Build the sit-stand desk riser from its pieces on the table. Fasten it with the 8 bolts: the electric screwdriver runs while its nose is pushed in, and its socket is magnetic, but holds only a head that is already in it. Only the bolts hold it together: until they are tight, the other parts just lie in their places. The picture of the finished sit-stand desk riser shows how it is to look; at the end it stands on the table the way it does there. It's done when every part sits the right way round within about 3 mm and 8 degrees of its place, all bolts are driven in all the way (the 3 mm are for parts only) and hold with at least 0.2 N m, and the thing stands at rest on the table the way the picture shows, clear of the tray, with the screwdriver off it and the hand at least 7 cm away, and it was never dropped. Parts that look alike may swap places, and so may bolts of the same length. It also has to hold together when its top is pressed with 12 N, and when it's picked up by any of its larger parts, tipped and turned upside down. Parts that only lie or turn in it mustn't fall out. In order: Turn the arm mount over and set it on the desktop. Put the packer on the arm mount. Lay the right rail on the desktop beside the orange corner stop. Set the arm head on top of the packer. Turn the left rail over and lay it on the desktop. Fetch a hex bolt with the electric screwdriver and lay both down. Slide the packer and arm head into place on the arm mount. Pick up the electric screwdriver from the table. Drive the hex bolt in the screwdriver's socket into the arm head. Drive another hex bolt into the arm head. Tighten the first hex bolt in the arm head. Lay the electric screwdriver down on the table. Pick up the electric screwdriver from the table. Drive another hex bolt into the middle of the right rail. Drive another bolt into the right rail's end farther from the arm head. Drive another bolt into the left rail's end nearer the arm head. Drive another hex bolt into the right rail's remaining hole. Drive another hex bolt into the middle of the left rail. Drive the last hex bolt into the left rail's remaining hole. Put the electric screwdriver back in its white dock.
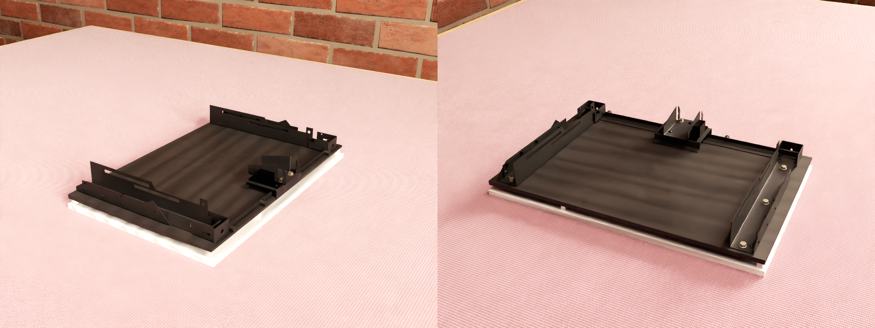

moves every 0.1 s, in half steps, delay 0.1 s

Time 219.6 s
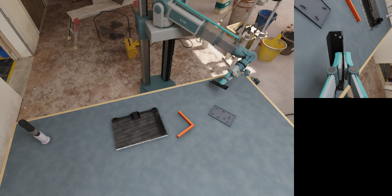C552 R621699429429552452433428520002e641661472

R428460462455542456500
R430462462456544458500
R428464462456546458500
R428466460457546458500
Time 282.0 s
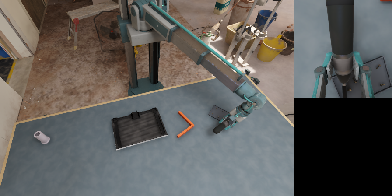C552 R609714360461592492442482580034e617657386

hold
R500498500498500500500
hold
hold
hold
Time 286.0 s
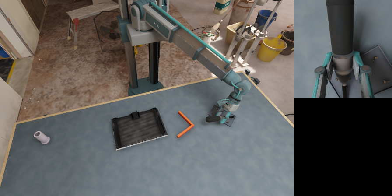C552 R606714372471591471463518591034e608657409

R506500511
R507500507498500498500
R507500495502490498500
R512502482503476495500
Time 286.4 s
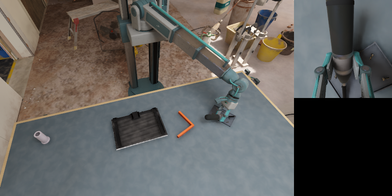C552 R606714374472590468467522592034e607658413

R518504467505462493500
R520506457505456493500
R524508454505450491500
R524508454501450490500
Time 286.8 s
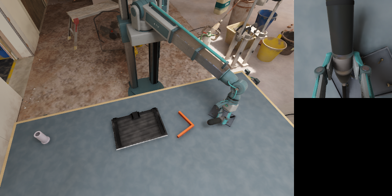C552 R608716368481592466451521585034e605658410

R521508463490454485500
R514504474477462479500
R508502487477474481500
R505500495
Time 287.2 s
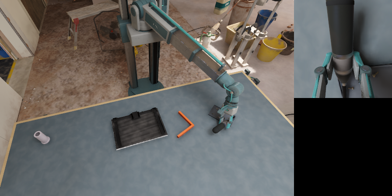C552 R612717362498591458435530569034e600660407

R504498497507498505500
R504498499528508524500
R504498499546516538500
R504498499554518543500
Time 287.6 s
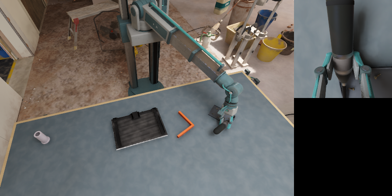C552 R613717362496592462433526570034e599660407

R502498502557520547500
R502498502557520547500
R502498502557522548500
R502498502557520547500
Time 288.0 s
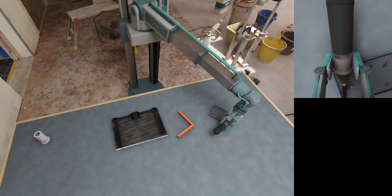C552 R612718362471596493439488578034e612658390

R503498504551518543500
R503498504542516537500
R498496500528512524500
R494494497
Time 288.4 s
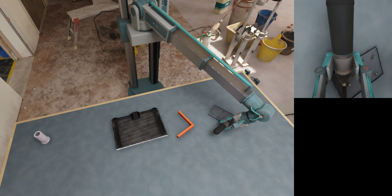C552 R612719362452585521453455576034e624663374

R489490493496500501500
R485484492479494491500
R485480492461488483500
R487478494451484479500
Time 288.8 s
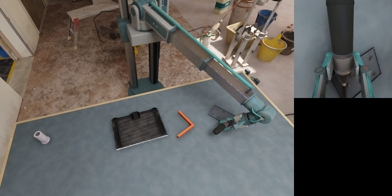C552 R610717361453587516451459577034e623662374

R491480495453484480500
R495484497463486483500
R498488498476492489500
hold
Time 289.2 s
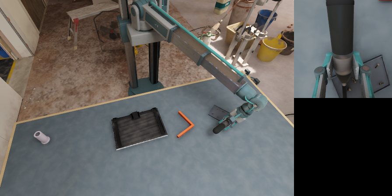C552 R609714360460592495443480580034e618657384

hold
hold
hold
hold
hold
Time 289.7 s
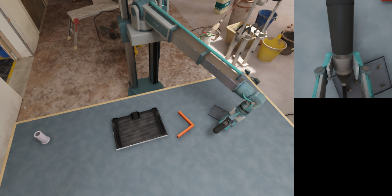C552 R609714360462592491442484580034e616656387

hold
hold
hold
hold
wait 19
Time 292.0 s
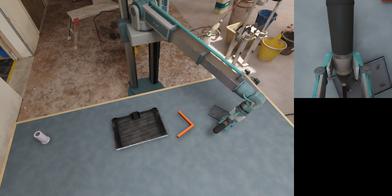C552 R609714360462592491442484580034e616656387

hold
hold
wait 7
R500494500
R497478494
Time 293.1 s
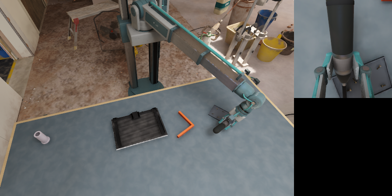C552 R609714360462592491442484580034e616656387

R491456491498502500500
R477446491489512495500
R461448497479526491500
R448460505470542486500
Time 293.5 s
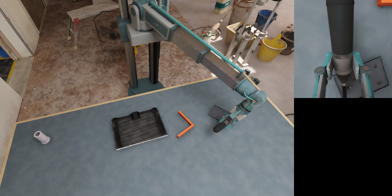C552 R607708359463592490445486582034e615652387

R439470509463552481500
R435476511461556479500
R431480514460558475500
R433482513460558475500
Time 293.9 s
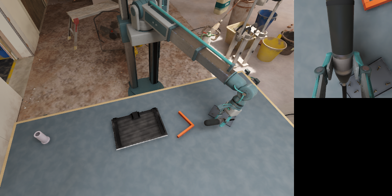C552 R597703360468593482469508595034e604647393

R433482511462558473500
R433482511464558471500
R433480511463558469500
R433480513465558467500
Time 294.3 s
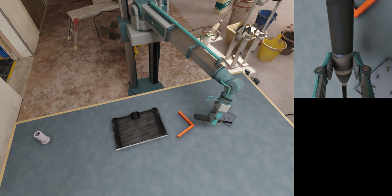C552 R586701363475593471502530595034e590645401

R431482512467558464500
R433482511468556462500
R435482511470556460500
R435482513470556458500
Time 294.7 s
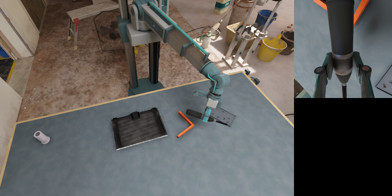C552 R575699366483591461538542582034e576644409

R435484513472556458500
R435484513474556455500
R435484513475554453500
R435484513477552453500
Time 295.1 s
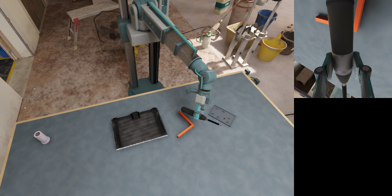C552 R564697368491587451570540559034e563643418

R433484513479552450500
R431482514481552448500
R431480512482550446500
R433478513482548446500
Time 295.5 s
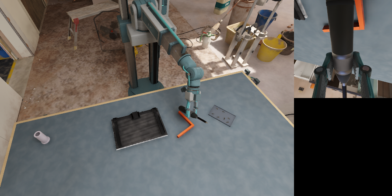C552 R555696371499582443592523531034e549644425

R433478515484548444500
R434480517486546443500
R434482517486546441500
R434484517488544441500
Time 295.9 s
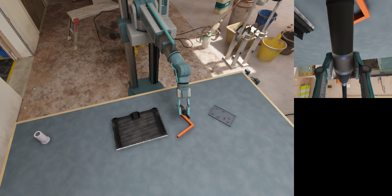C552 R545694374508576435600494505034e536644432

R433484515489544439500
R433484513491542437500
R435482511493540436500
R435484511493538434500
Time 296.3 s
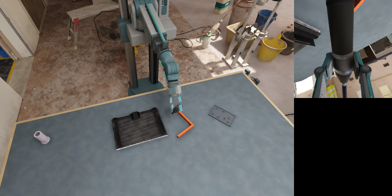C552 R536692376516567428591461483034e524645439

R433484511495536434500
R431484512494536432500
R431484512496534432500
R431484514498532432500
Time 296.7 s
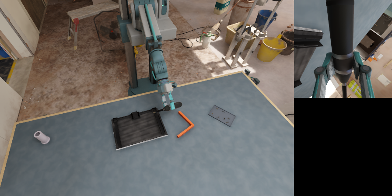C552 R528690378524558422566431469034e511647444

R431482514500530431500
R431482514502528429500
R433480513502528429500
R433480513504526427500
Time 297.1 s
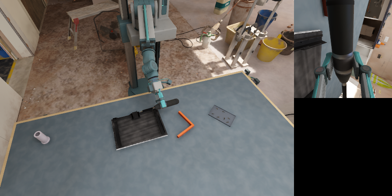C552 R518687380531548418531413461034e500649449

R433480511504524427500
R433480511506522426500
R435480509506520426500
R435478509508516426500
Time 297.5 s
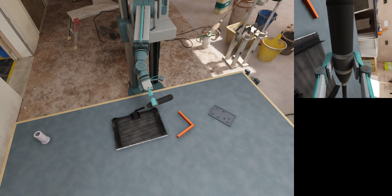C552 R509684381537537415490410457034e488652452

R435480509508514426500
R435480511510512426500
R435482515512512426500
R436482517512510426500
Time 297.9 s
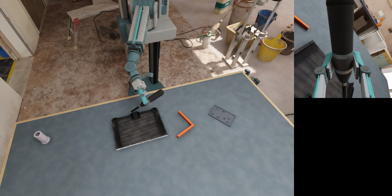C552 R499679382543525413453425455034e477655454

R434484517514508425500
R433484515514504425500
R433484513516502425500
R433484513516500425500
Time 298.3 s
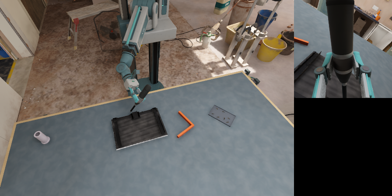C552 R489675385547513413425454452034e467658456

R433486513516498427500
R443502512514496440500
R455518510512496454500
R473530506506498473500
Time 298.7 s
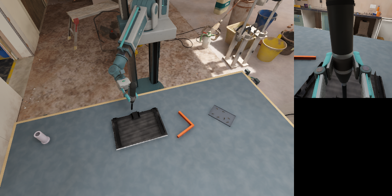C552 R478673387551502414415488449034e456663456

R486534502
R496526501501500494500
hold
hold
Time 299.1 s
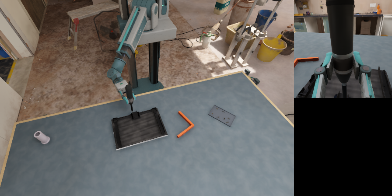C552 R475678387552499414414497448034e453669456

hold
hold
hold
hold
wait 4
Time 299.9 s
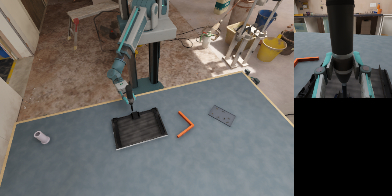C552 R476678387552499414414497448034e453669456

hold
hold
hold
hold
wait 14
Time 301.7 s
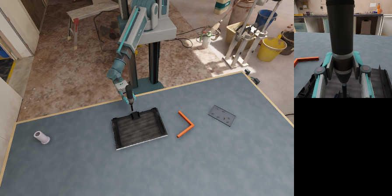C552 R476678387552499414414497448034e453669456

hold
hold
hold
hold
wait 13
